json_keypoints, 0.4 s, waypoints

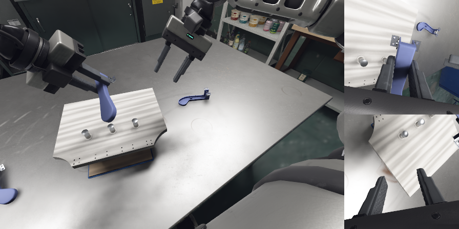R 439 -197 981, 6 53 -84, 48 73 49, 48. L 464 -25 984, 9 -61 -79, -14 -79 60, 22. Base. Head -28 48. Camera 110 -37 1216, 59 -31 -74, -47 -88 0
{"right": {"points": [431.7, -261.1, 1082.7, 422.4, -222.1, 964.6, 455.2, -172.4, 998.2]}, "left": {"points": [454.0, 48.0, 1078.2, 461.5, -42.2, 996.6, 467.4, -8.7, 971.2]}, "base": [0.0, 0.0, 0.000], "head": [-0.489, 0.837]}

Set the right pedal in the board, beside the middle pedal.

{"right": {"points": [460.8, -299.6, 1031.5, 435.3, -274.7, 911.9, 494.8, -243.9, 925.1]}, "left": {"points": [441.9, 40.3, 1091.3, 443.5, -28.0, 992.2, 456.7, -14.5, 985.1]}, "base": [-0.1, 0.0, 0.000], "head": [-0.486, 0.838]}
